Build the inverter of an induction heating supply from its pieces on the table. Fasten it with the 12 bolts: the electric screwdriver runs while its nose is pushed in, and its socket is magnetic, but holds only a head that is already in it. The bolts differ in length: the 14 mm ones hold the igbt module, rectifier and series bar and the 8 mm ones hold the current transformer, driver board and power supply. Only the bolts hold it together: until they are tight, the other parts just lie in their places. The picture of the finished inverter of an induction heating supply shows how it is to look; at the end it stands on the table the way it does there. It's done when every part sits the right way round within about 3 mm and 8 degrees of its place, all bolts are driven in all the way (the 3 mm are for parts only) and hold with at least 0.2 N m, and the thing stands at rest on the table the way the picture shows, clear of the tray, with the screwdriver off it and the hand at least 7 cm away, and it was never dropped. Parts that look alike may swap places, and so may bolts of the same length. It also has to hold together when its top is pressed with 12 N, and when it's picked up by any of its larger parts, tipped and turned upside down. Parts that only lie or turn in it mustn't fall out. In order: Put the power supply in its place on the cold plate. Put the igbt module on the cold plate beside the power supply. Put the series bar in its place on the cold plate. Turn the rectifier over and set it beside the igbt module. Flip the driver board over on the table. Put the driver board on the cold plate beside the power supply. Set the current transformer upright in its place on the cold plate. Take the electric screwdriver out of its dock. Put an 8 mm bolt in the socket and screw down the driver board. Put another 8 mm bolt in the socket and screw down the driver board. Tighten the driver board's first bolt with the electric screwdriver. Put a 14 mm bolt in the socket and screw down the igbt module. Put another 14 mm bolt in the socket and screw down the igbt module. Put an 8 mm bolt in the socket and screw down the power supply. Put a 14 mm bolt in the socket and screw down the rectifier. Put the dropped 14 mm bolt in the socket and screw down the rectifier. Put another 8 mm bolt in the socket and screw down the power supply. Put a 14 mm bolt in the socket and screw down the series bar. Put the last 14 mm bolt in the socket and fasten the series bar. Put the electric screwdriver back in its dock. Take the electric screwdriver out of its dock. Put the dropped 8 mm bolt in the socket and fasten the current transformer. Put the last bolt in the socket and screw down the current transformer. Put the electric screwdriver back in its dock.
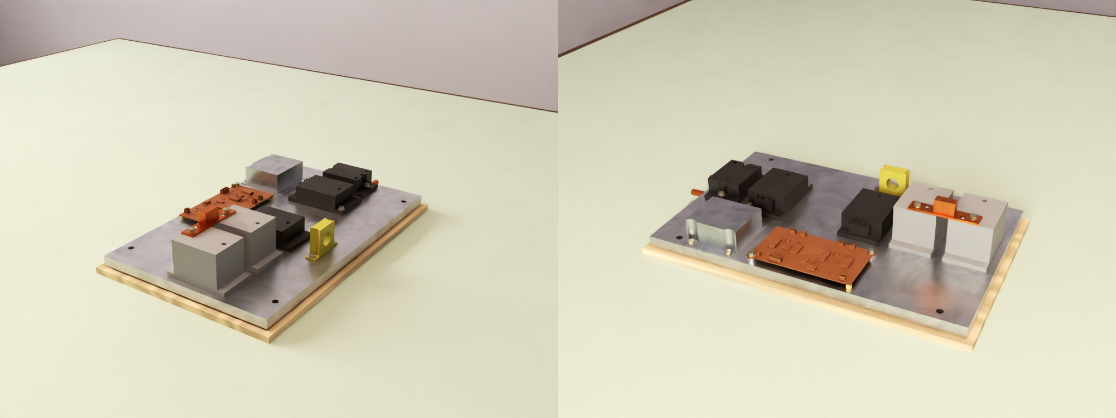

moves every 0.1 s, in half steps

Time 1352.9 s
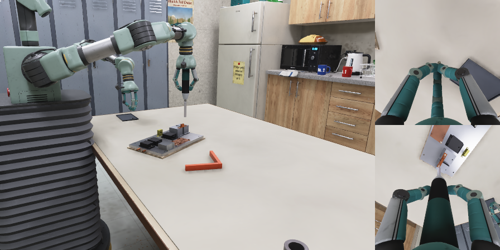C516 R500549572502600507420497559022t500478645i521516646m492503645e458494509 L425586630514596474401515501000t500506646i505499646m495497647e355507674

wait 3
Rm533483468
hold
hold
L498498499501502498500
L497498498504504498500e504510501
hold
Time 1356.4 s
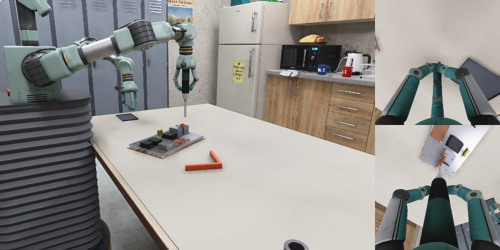C516 R500549572502600507420497559022t500478645i521516646m492503645e458494509 L425586630515596476401516504000t500506646i505499646m495497647e356504673

hold
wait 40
R496494492 L497496500t500483489i477511482m524514481
R496494485 L494494501t500496495i491503492m510506491
R496490468 L490492503502500501500t500512500i509493499m492495498
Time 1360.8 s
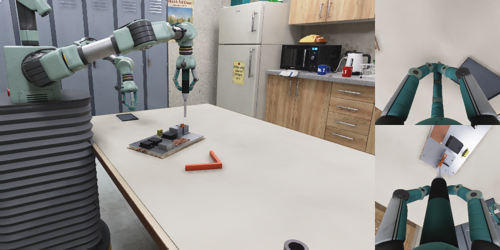C516 R499549571502600507420497559022t500478645i521516646m492503645e458493508 L424586630515596476401516504000t500507645i505499645m494497646e356504673

R495488448 L487490505t500517501i515489501m486492500
R496484426 L487488505503500502500
R495482403 L487488505
R494484411 L490490503t500502500e498504503
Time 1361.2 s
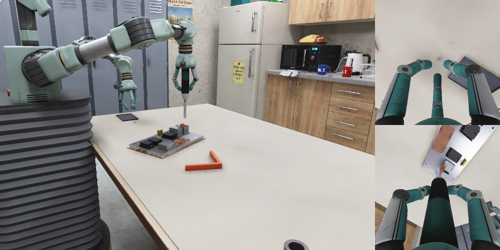C516 R499547560503600507420498559022t500478645i521516646m492503645e458492498 L423585631514596477401515504028t500523647i519489647m481489647e354503673

R495486438 L493492503
R495492469
Rm533484468
hold
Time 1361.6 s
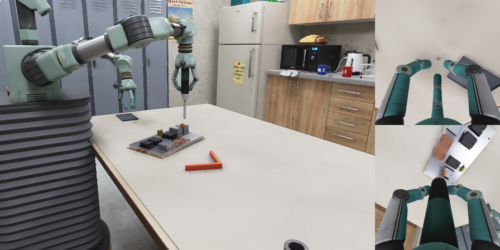C516 R499546554502600507420497559022t500479645i521516646m492503645e458491490 L422584631514596477401515504029t500523646i520488647m481489647e354503674

Ri467474473
hold
hold
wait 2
R498488474 L494496501503500500500
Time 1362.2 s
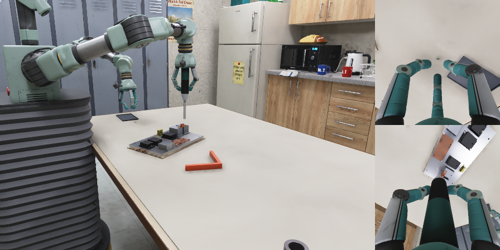C516 R499546554502600507420497559022t500478645i521516645m492503645e458491490 L422584631514596477401515504030t500523646i520488647m481489647e354503674

R496480436 L489490505506500502500
R495474396 L479482512508500503500
R492472375 L475476514508498503500
R493478392 L481480513
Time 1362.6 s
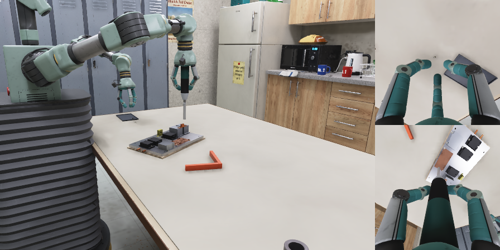C516 R499543539503600508420498559022t500478645i521516645m492503645e456490479 L420582633513597481401514505030t500523646i520488647m481489647e352501674

R493484434
hold
hold
hold
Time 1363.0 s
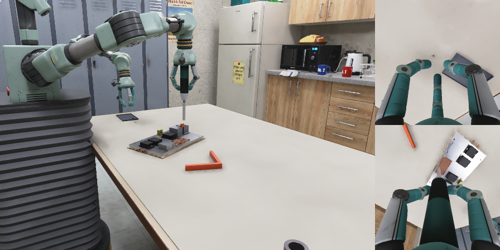C516 R499542533502600508420497559022t500478645i521516645m492503645e454490472 L419581634512597481401513504030t500523646i520488647m481489647e351500674

hold
hold
hold
hold
R498496499
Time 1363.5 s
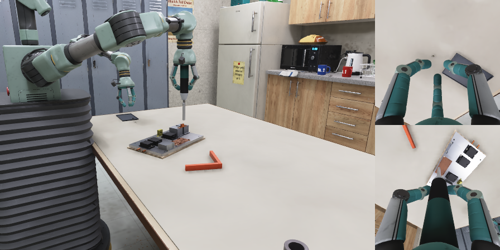C516 R498542533502600507420497559022t500478645i521516645m492503645e454490472 L419581634512597482401513504030t500523646i520488647m481489647e351500674

R497494473 L495494504502500501500
R494490435 L494492505
R494486422 L492492504
R495488441
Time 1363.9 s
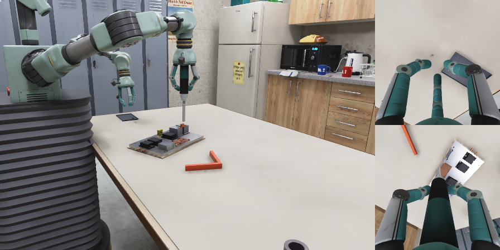C516 R498541524502600507420497559022t500478645i521516645m492503645e452491466 L419581635512598482401513504030t500523646i520488647m481489647e351500674

hold
Rm532484469
hold
hold
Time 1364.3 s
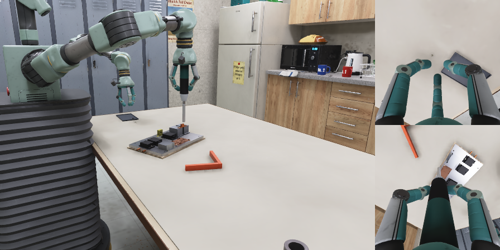C516 R498541522502600507420497559022t500478645i521516645m492503645e451491464 L418581635512598482401513504030t500523646i520488647m481489647e351500674

hold
hold
hold
R496494499
R495494472 L491490506503500502500
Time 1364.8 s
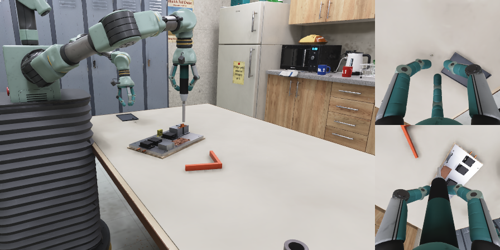C516 R498541522502600507420497559022t500478645i521516645m492503645e451491464 L418581635512598482401513504030t500523646i520488647m481489647e351500674

R493490434 L487488508506500502500
R492490424 L488488506506500502500
R493490444
hold
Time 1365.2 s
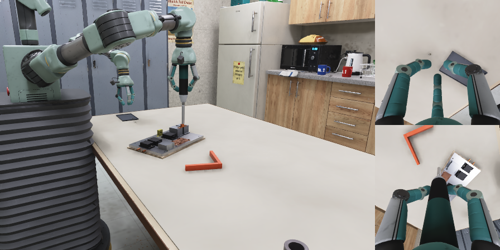C516 R498540513502600508420497559022t500478645i521516645m492503645e448492457 L417579636511598485401512505030t500523646i520488647m481489647e350498674

R497496493497500500500
hold
hold
Ri466475473
